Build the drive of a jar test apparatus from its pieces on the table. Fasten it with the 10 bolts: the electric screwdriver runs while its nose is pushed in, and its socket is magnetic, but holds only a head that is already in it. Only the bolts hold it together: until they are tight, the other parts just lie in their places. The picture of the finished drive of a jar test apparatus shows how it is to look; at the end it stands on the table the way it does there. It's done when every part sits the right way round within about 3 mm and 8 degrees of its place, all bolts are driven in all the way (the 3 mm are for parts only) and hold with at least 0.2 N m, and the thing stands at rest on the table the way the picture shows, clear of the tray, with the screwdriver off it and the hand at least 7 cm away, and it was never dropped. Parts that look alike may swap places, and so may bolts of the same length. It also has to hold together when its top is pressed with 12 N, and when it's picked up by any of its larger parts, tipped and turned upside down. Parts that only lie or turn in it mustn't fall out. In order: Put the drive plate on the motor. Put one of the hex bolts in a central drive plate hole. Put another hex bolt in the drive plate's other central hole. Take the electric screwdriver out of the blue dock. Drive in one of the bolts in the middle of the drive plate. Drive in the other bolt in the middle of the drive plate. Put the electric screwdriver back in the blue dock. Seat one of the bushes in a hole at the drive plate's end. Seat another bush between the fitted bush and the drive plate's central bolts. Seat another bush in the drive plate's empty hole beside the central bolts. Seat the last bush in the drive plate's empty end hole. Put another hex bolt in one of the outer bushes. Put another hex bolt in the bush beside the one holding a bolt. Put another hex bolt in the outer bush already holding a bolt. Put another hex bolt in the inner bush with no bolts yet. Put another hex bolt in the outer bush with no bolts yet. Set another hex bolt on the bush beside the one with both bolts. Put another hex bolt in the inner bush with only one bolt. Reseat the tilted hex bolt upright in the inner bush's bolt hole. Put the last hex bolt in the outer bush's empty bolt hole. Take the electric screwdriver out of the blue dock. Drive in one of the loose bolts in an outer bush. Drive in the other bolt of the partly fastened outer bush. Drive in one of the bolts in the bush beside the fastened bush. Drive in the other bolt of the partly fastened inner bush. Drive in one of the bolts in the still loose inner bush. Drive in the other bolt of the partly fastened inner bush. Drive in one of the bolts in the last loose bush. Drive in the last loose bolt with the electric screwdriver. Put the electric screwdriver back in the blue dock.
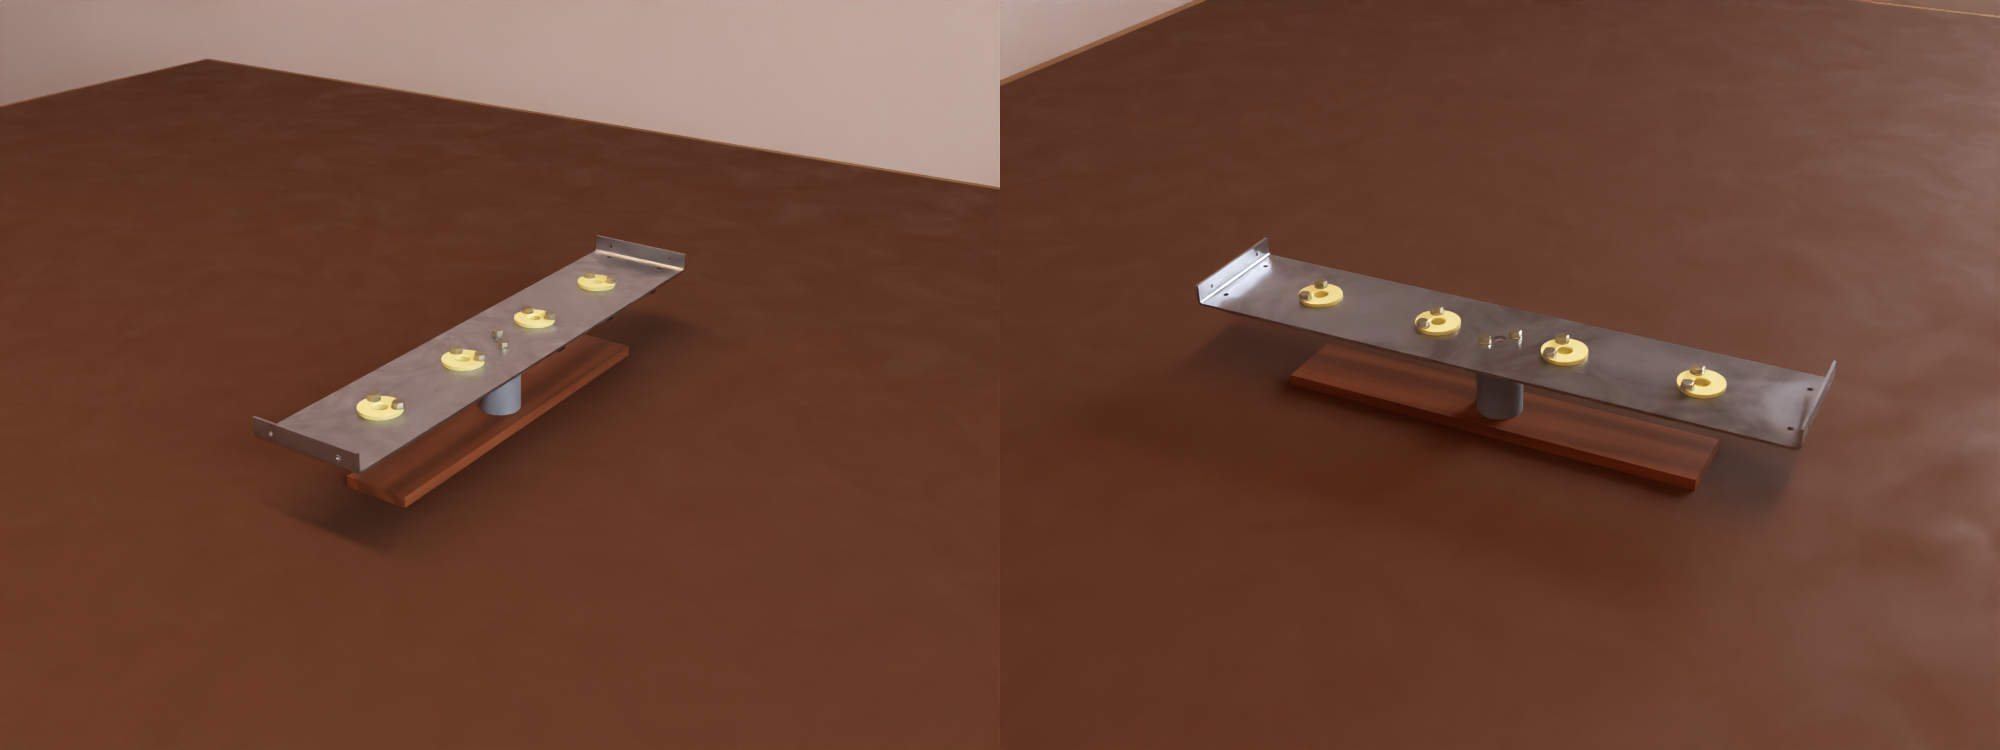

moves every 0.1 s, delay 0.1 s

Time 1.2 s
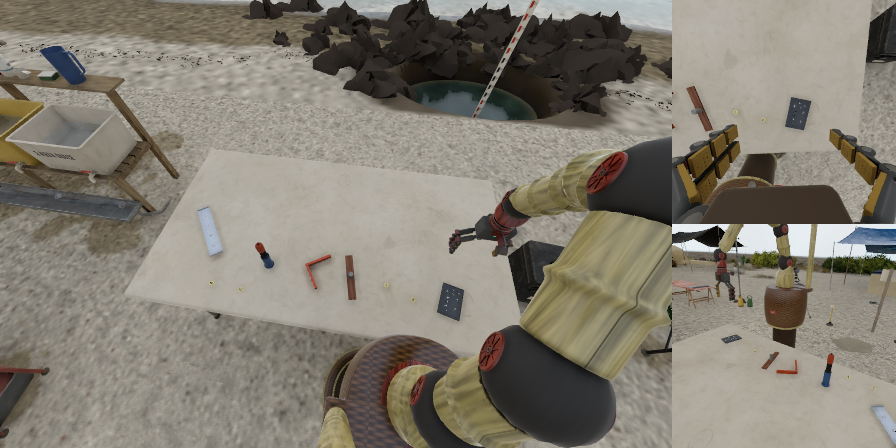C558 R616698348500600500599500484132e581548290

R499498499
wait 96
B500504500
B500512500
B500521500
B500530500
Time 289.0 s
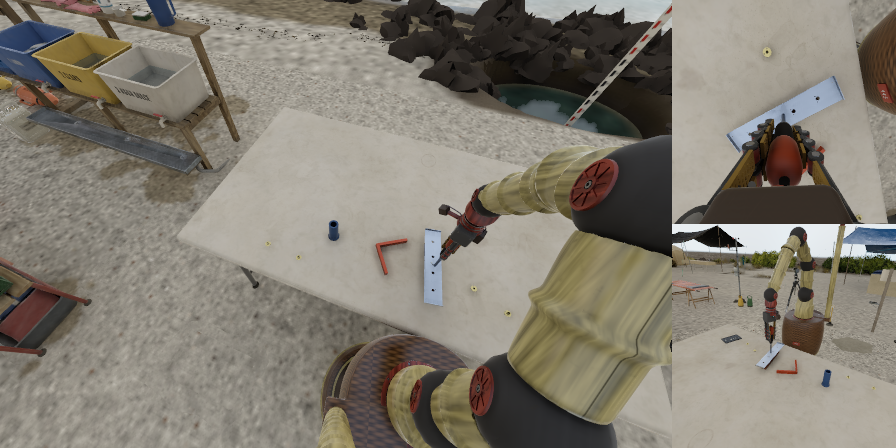C558 R592691345498600500438499422031e568541282

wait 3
R501495499500497500500
R502493499500494500500
R502493500501489500500
R502496499500486500500
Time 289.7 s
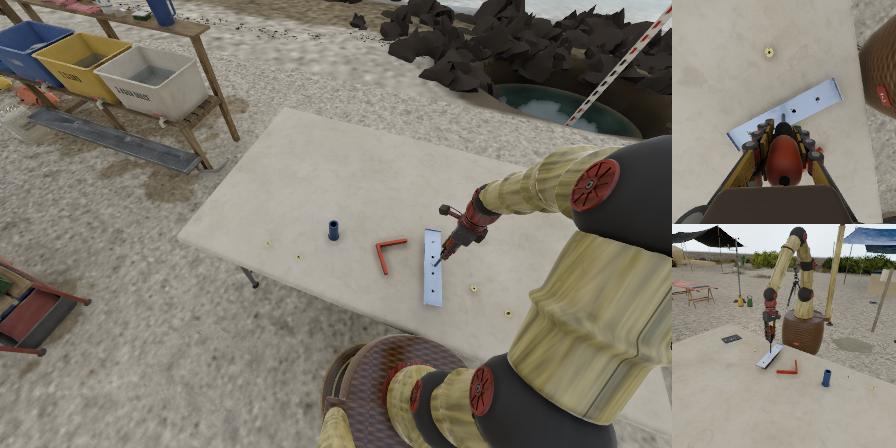C558 R593690345498600500441499419031e568541281

R502498499500484500500
R503497499500483500500
R503497499500483500500
R502497499500483500500
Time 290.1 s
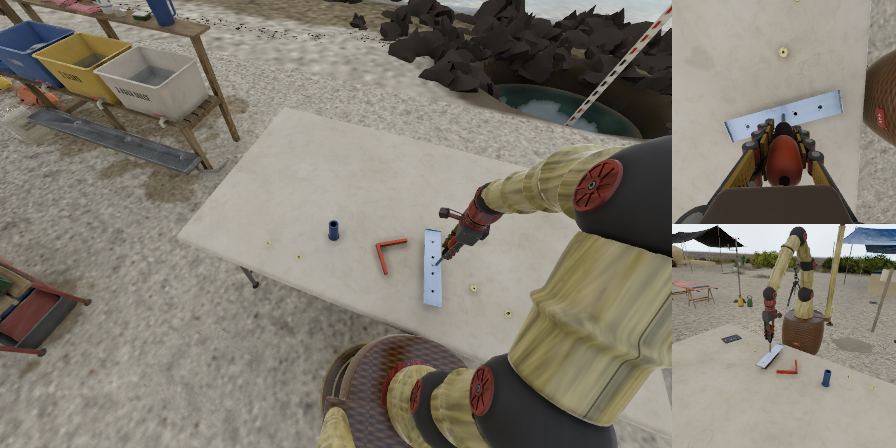C558 R594690345498600500461499408031e568541281

R502498499500483500500
R503498500500484500500
R503497500500485500500
R502497500500485500500
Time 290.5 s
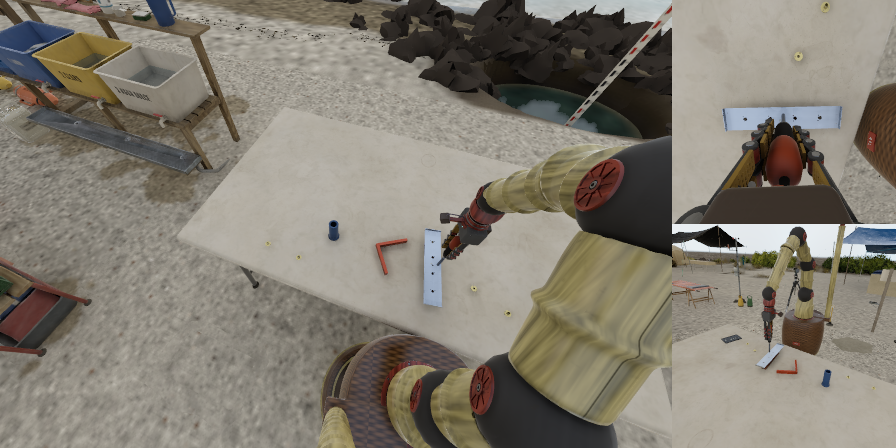C558 R595689345499600499485499401031e568541281

R501499499500489500500
R501502499500494500500
R501501499500497500500
R500499499
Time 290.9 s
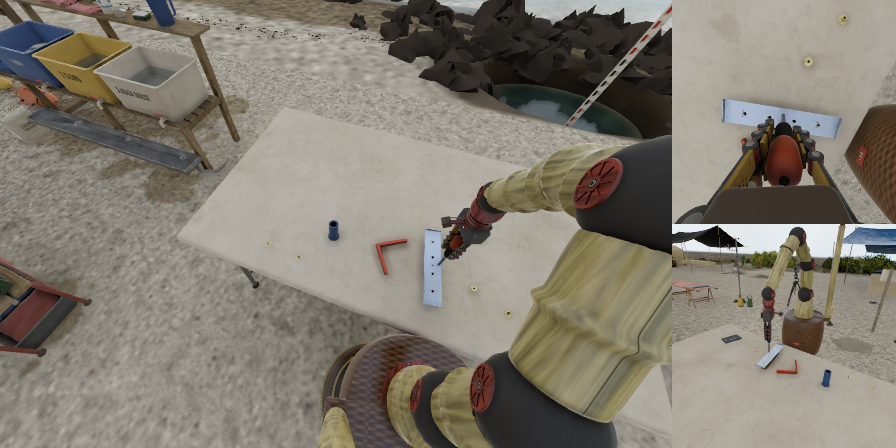C558 R595690346499600499501499400031e569541282

hold
hold
hold
hold
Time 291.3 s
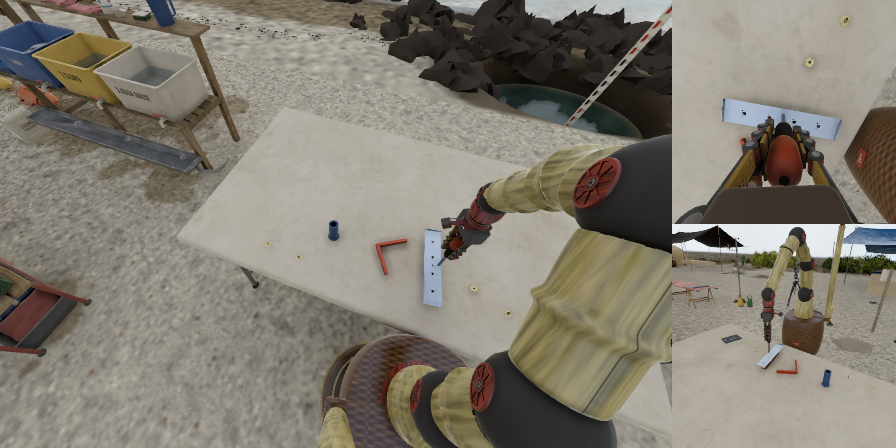C558 R595690346499600499503499400031e569541282

hold
hold
hold
hold
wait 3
